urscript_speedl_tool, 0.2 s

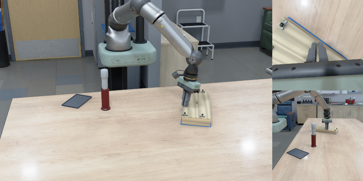R 232 716 1517, -15 99 -7, -52 -2 85, 6. Base. Camera 771, 0 39 92, 100 0 0

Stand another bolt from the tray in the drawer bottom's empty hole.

speedl(in_tool([0.000, 0.000, 0.000, 0.00, 0.00, 0.00]), a=5)
rq_move(206)
set_base([0.000, 0.000, 0.00])
